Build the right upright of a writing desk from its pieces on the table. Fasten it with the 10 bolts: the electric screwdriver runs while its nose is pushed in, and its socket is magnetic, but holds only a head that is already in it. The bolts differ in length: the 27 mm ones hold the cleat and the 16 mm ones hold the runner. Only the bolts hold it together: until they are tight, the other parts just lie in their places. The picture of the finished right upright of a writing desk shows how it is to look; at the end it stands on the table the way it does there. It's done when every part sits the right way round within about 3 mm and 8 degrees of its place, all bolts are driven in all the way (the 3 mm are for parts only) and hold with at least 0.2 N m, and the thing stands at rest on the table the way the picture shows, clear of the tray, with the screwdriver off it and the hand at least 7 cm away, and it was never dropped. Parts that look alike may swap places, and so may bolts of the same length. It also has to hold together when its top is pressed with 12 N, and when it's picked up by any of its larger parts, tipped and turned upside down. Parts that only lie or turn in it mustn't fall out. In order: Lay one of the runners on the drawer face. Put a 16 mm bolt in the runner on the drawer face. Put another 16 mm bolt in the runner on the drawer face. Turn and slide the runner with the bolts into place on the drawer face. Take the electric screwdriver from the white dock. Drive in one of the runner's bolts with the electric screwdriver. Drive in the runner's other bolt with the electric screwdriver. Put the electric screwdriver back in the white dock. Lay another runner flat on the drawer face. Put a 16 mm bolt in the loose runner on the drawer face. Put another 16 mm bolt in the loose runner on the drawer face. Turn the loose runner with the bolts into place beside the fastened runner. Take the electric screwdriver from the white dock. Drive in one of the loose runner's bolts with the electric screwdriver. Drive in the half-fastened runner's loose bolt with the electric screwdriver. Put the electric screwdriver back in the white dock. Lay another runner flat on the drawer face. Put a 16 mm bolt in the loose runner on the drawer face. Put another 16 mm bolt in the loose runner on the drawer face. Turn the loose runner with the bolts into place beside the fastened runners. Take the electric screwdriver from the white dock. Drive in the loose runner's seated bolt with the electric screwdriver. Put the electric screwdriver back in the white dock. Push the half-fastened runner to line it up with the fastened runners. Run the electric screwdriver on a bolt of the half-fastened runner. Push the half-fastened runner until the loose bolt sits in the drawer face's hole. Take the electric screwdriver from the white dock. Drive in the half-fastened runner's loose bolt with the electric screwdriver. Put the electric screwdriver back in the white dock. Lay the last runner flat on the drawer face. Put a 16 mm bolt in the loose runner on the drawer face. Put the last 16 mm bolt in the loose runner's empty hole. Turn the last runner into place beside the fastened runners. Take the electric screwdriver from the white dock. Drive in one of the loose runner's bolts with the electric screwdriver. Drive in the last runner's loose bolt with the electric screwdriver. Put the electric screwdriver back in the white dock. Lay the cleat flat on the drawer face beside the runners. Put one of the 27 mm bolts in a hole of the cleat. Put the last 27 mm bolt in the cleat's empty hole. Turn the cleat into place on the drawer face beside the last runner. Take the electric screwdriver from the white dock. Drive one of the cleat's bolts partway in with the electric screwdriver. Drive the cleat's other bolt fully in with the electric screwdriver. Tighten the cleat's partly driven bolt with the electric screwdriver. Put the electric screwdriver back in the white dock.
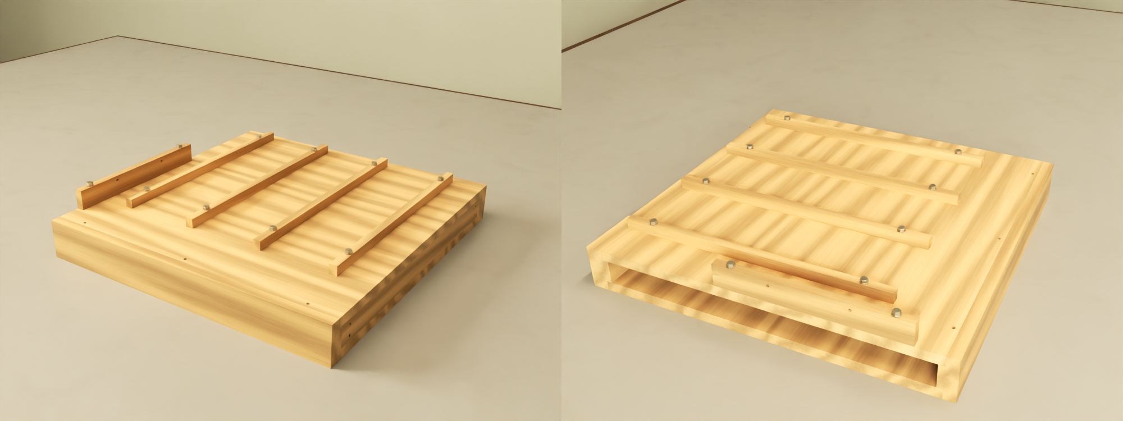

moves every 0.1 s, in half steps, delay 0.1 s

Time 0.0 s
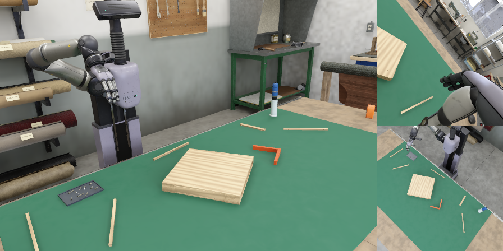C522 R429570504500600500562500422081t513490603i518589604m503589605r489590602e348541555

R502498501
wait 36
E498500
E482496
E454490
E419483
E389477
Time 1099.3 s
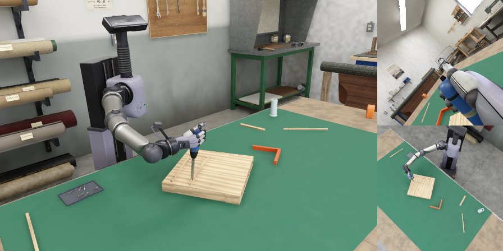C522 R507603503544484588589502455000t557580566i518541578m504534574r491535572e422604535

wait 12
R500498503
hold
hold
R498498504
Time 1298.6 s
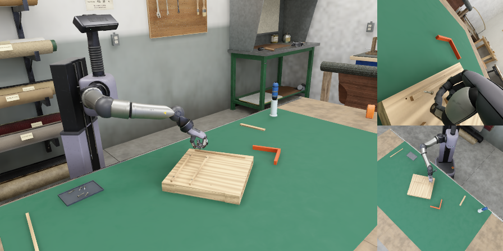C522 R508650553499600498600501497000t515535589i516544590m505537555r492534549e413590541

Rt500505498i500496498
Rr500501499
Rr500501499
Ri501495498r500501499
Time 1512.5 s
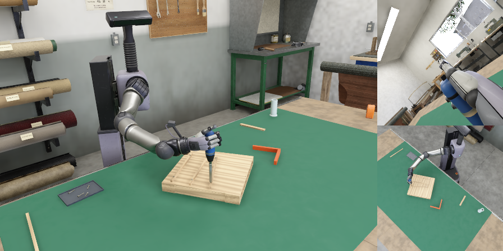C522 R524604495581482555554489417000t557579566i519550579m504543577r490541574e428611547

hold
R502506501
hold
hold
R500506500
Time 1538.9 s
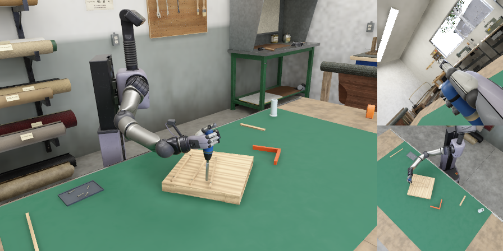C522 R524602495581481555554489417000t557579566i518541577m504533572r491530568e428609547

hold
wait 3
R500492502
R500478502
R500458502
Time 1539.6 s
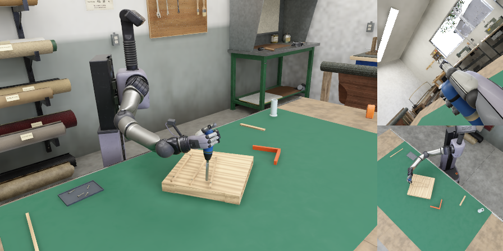C522 R524602495581481555554489417000t557579566i518541577m504533572r491530568e428609547

R498432504
R498418504
R500418504
R502432504
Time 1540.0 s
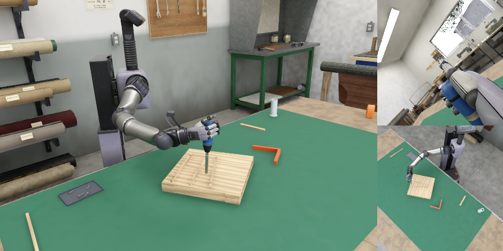C522 R523592495581481555554489417000t557579566i518541577m504533572r491530568e427606546

R502456504
hold
hold
hold
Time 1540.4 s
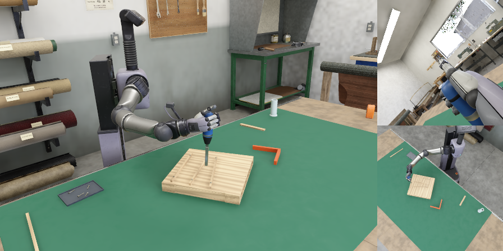C522 R524586495581481555554489417000t557579566i518541577m504533572r491530568e426603546

hold
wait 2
B504504498
B513511495
B524520490
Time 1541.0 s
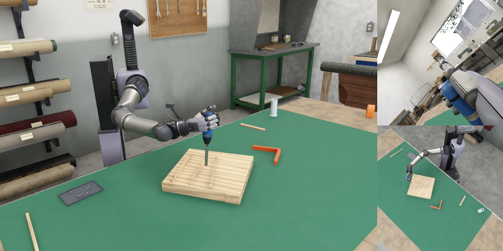C522 R523586495581481555554490416000t557579566i518541577m504533572r491530568e427602547

B533527486
B541533483
B546537481
B547539480
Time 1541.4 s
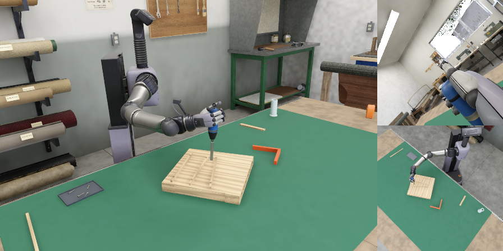C522 R530586505584481551550489414000t557579566i518541577m504533572r491530568e434602558

B546538481
B543535482
B537530484
B529524488
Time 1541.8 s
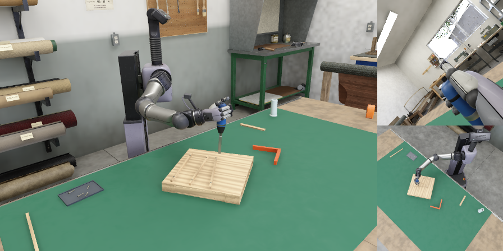C522 R539586517586481547545489412000t557579566i518541577m504533572r491530568e447602576

R496496500 B519516492
B509507496
B506506497
B512513495
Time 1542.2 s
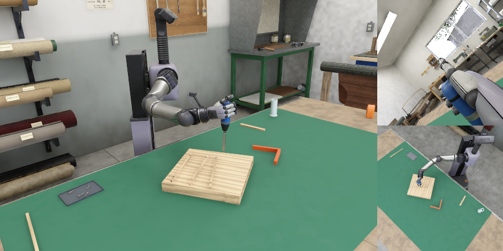C522 R543586521587481545544489411000t557579566i518541577m504533572r491530568e453602584

B522523490
B531531486
B537538483
B541542481
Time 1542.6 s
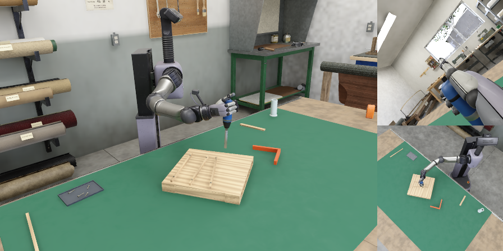C522 R547585528589481542540489409000t557579566i518541577m504533572r491530568e458602592

B543544480
B543543481
B539539483
B533533485
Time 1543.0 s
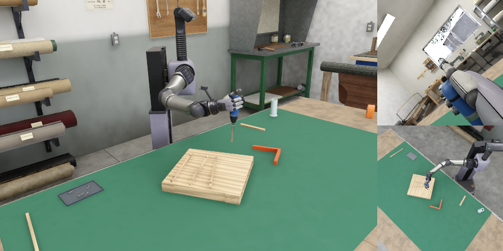C522 R556585542591481537535489407000t557579566i518541577m504533572r491530568e470602611

B525526488
B516517492
B506507497
hold
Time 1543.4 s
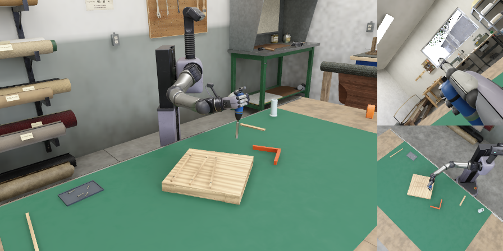C522 R561585549592481534532489406000t557579566i518541577m504533572r491530568e479602622

hold
hold
hold
hold
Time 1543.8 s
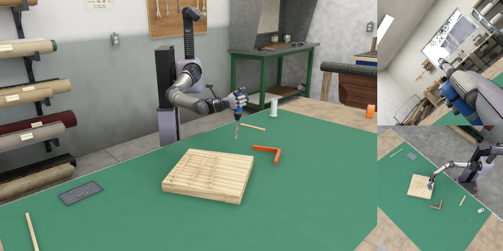C522 R560586548592481534532489406000t557579566i518541577m504533572r491530568e479602622

hold
hold
hold
hold
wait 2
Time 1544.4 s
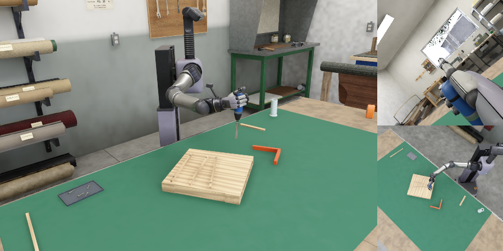C522 R560586548592481534532489406000t557579566i518541577m504533572r491530568e479602622

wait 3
R504496509
R511496528500494500500
R522498553500486500500
R535498583500478500500
R545498606500470500500
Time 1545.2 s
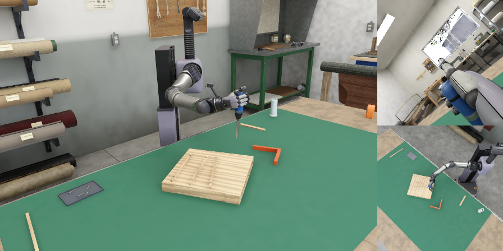C522 R562586551591481536535490407000t557579566i518541577m504533572r491530568e478603622

R554496620500466500500
R557494626500464500500
R558496630500464500500
R556498630500464500500
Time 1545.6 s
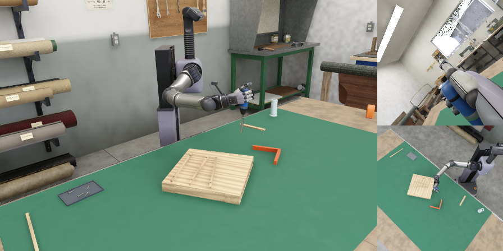C522 R569585569584480550549490414000t557579566i518541577m504533572r491530568e474605624

R556500630500464500500
R558498630500464500500
R560496630498464498500
R560494630498464498500
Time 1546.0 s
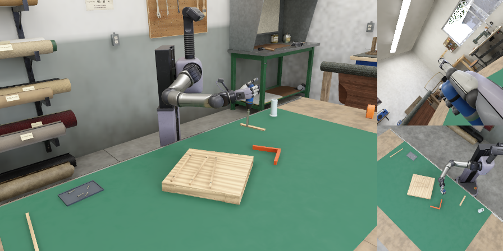C522 R578586589573479565565490425000t557579566i518541577m504533572r491530568e473606625

R560496630500464498500
R558498630500464500500
R560500632500464500500
R560500632500464500500
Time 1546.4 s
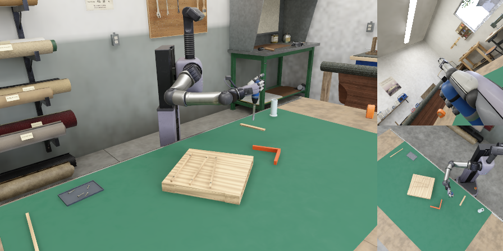C522 R587585610558478578578489439000t557579566i518541577m504533572r491530568e477606623

R558502634500466500500
R558504634500466500500
R557504636500466498500
R557502636498464498500
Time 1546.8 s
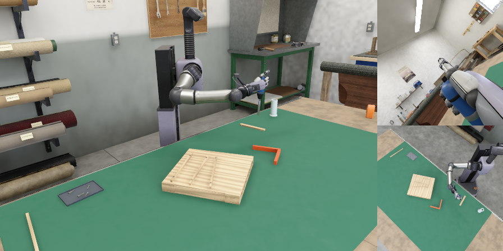C522 R595586631542477588588489455000t557579566i518541577m504533572r491530568e484604620

R558500634498464498500
R558498632498464500500
R560498630500466500500
R561498627500466500500
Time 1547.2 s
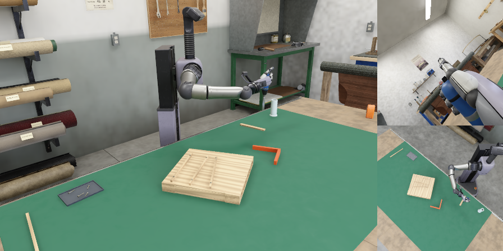C522 R604586652524477594596488473000t557579566i518541577m504533572r491530568e498595617

R561496627500466500500
R560496630500466498500
R558496634500466498500
R556496634500466498500
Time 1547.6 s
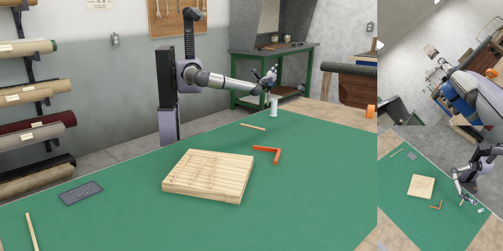C522 R613586672505477597599487492000t557579566i518541577m504533572r491530568e518581620

R556496634500466500500
R553496629500468500500
R546498612500472500500
R536498591500478498500
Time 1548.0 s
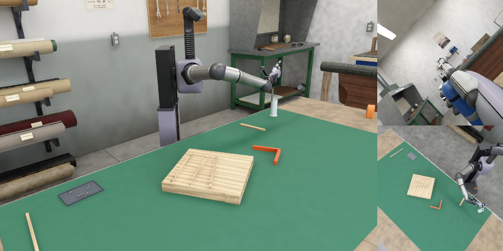C522 R622586692487477596599487511000t557579566i518541577m504533572r491530568e538576630

R526498566500484498500
R517498548500490500500
R507496529
hold
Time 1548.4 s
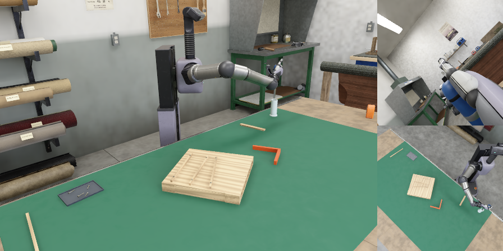C522 R627586704476476594597486521000t557579566i518541577m504533572r491530568e549576638

hold
hold
R498498502498500498500
hold
hold
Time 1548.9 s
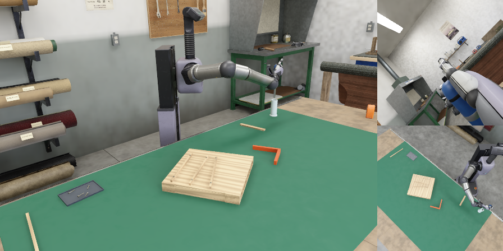C522 R627586706475476594597486522000t557579566i518541577m504533572r491530568e550576639

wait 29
R497498505500500498500
R495510505
R493524507501500496500
R495540505501500496500
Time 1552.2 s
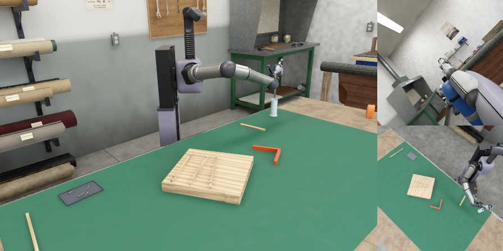C522 R627586706475476594597486522000t557579566i518541577m504533572r491530568e550576639

R497550505
R497558505
R495562505
R495564505
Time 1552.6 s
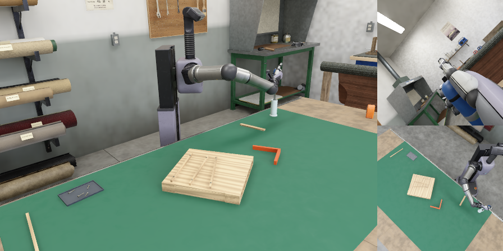C522 R627594706475476594596484522000t557579566i518541577m504533572r491530568e551581640

R496564503
R498560502
R498554502
R496542503
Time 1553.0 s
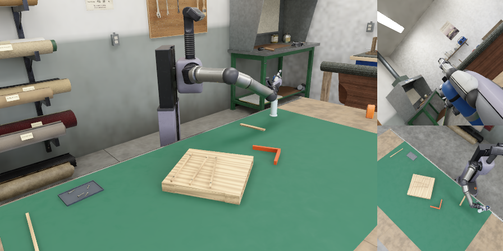C522 R626604706475476594596484522000t557579566i518541577m504533572r491530568e554586641

R497532505
R496518503
hold
hold
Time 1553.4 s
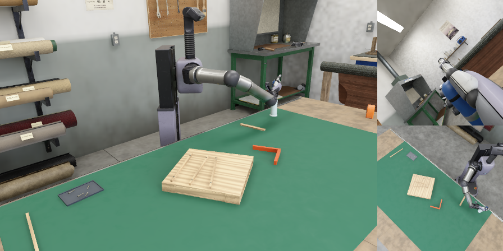C522 R626611706475476594596484522000t557579566i518541577m504533572r491530568e555590642

hold
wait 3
R498500502
R497504505
R497508505
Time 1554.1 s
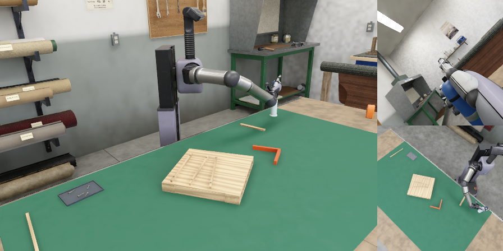C522 R626611706475476594596484522000t557579566i518541577m504533572r491530568e555590642

R498508502
R498508500
R498506500
hold
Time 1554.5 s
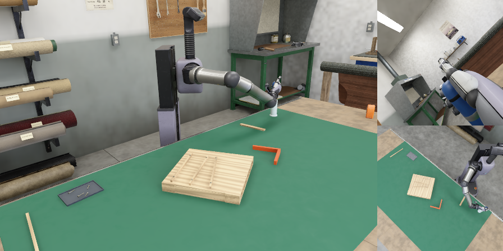C522 R626613706475476594596484522000t557579566i518541577m504533572r491530568e555591643

R496500503
hold
hold
hold
hold
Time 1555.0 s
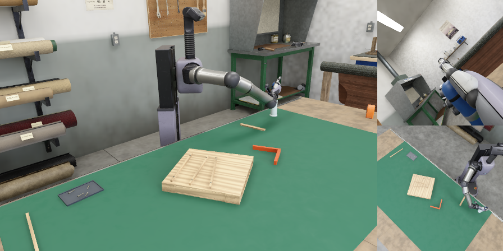C522 R626614706475476594596483522000t557579566i518541577m504533572r491530568e555591643

hold
R498498502500500500500i500500497m500502497r500501498
Ri500508504m500509508r500511510
Ri501517509m500526518r499525518
R497498505i501523508m502531519r500529516
Ri501521507m501527512r499525511
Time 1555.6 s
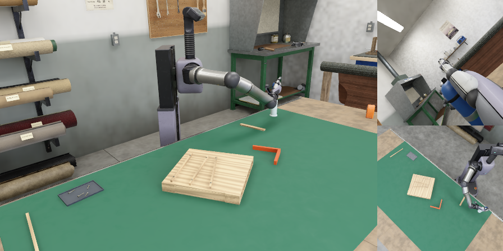C522 R626614706475476594596483522000t555580567i519552584m505548585r491545582e555592643

Ri501513503m499516505
Ri500505501m499508501r499507502
hold
hold
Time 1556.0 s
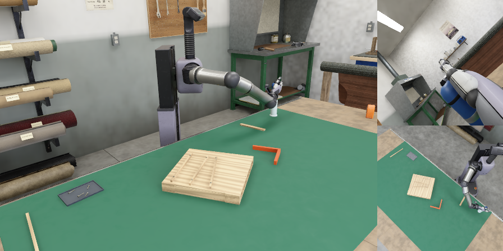C522 R626614706475476594596483522000t554580567i519568588m504570593r489565589e555591643

hold
R498498502
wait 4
R500498500
R508498490
R519494480
R527470471
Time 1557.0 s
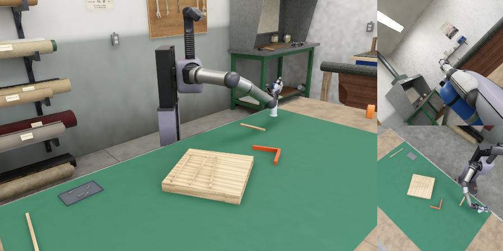C522 R627614705475476594596483522000t554580567i519568588m504571593r489565589e555592643

R529442468
R522408476
R512386486
R502374498
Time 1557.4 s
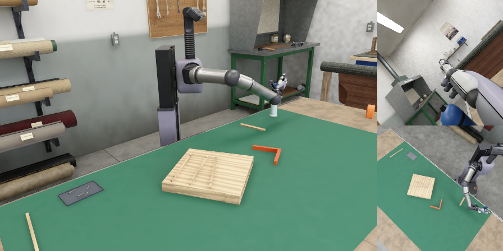C522 R631605701475476594596484522000t554580567i519568588m504571593r489565589e556589643

R496372503
R497382505
R497398505
R499430504
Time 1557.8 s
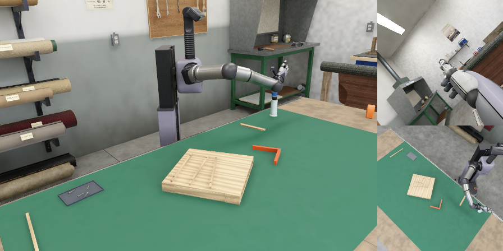C522 R631586701475476594596484522000t554580567i519568588m504571593r489565589e552579641

hold
R498484502
hold
hold
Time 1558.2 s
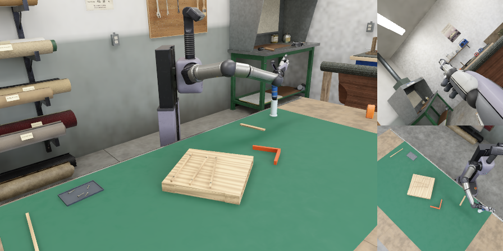C522 R631579701475476594596484522000t554580567i519568588m504571593r489565589e551575640

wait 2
R496498503
R491498508498496498500
R480496514494492499500
R467494522487484498500e493492495
R455494530481478497500
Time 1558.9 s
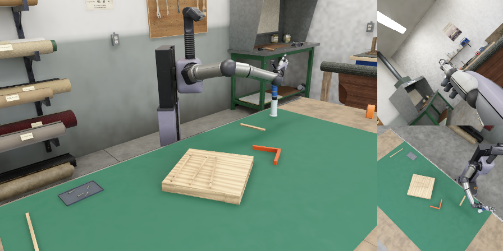C522 R630579702472477593596484524000t554580567i519568588m504571593r489565589e551575640

R441494535477472496500e486488492
R428498539469466495500e484484489
R418502539460462493500e479484487
R409506536452460492500e477480486
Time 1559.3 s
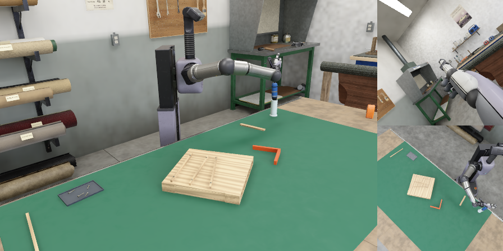C522 R620579707458490590590486541000t554580567i519568588m504571593r489565589e549573639

R404516531445460489500e473478486
R405522523437462489500e471478485
R409530512430468486500e469478485
R417534501424474481500e467476484
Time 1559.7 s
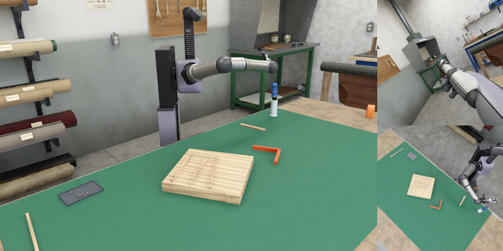C522 R605582711440518578579497562000t554580567i519568588m504571593r489565589e545569637

R429538486421480477500e465478484
R444538473418488472500e465478484
R462536460417498468500e465480484
R479526451418506464500e463482484
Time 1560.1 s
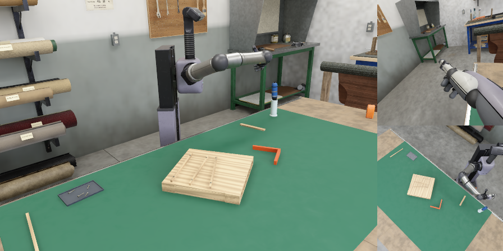C522 R593590708437554556573516567000t554580567i519568588m504571593r489565589e539566634

R494516444422514459500e463484486
R508502440427520454500e465486486
R519490438434524451500e467488488
R526476441442526449500e470490489
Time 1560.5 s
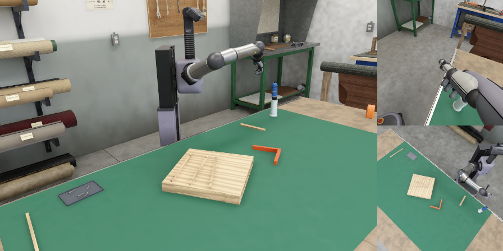C522 R593594699455584530582525552000t554580567i519568588m504571593r489565589e533563632

R529468444451526452500
R527462448457526455500e474492490
R525458457466524457500
R520460464473522464500e482498493
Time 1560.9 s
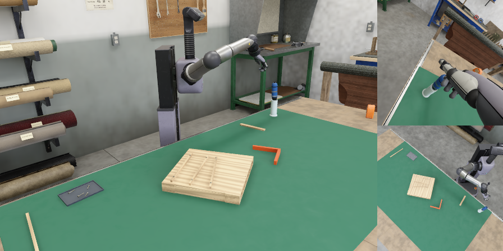C522 R598590689482598510593513534000t554580567i519568588m504571593r489565589e528562630

R515464473481516471500
R509474482486512478500
R506484491
hold
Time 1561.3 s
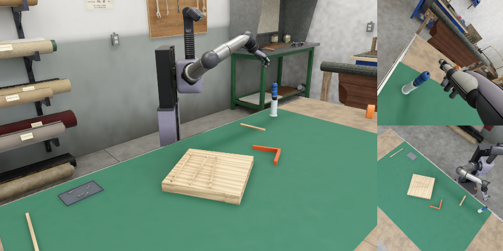C522 R601585684498600501597502525000t554580567i519568588m504571593r489565589e526561629

hold
hold
hold
hold
hold
hold
hold
hold
hold
R498498502
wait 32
Rt505494504i500501505m500501501
Rt510473518i500508513m500504505r500493498
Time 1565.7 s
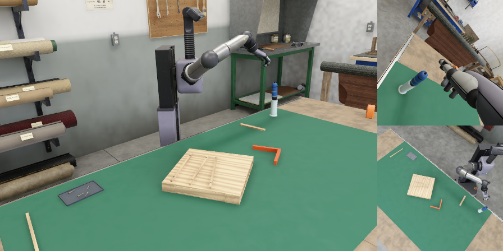C522 R601584683500600500597500524000t554580567i519568588m504571593r489565589e525561629

Rt499446532i501517515m500508508r501481491
Rt470427534i501518511m501513510r502471477
Rt451433520m501512507r502475473
Rr502488479
